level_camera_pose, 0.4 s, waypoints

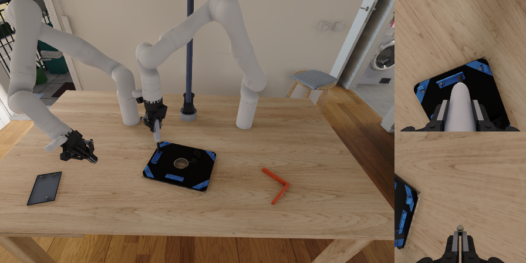R -416 684 624, 52 85 -1, -84 51 -17, 2. L -158 594 740, 0 100 0, 61 0 79, 30. Camera 783, 2 64 77, 100 -4 0
R396671406552585499416551483002 L461648435500600500561500579030

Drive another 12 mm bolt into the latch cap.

R405670408559581497427552455000 L461650435500600500561500579000
